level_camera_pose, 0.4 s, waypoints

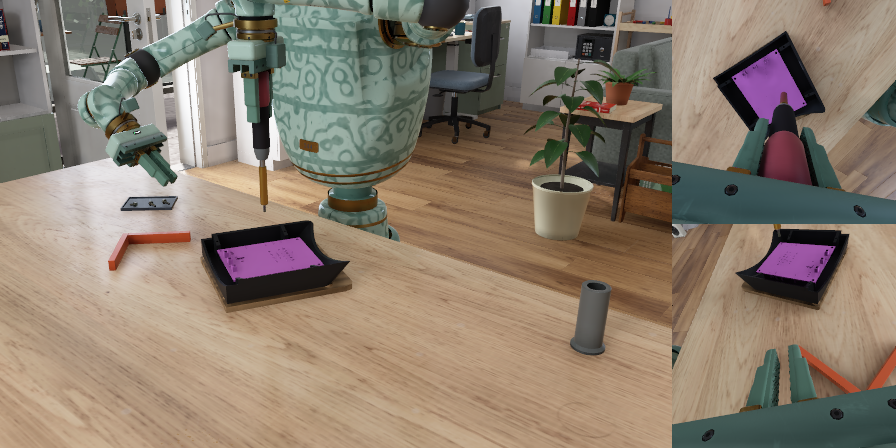R -339 405 1282, 68 60 -43, -54 2 -84, 12. L -129 240 1117, 0 100 0, 37 0 93, 34. Base. Camera 1284, 0 37 93, 100 0 0
R415601570568560457446502416012 L468560529500600500537500593034 B500500500

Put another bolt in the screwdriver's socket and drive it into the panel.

R402607587544586473444503417012 L486566518500600500537500593024
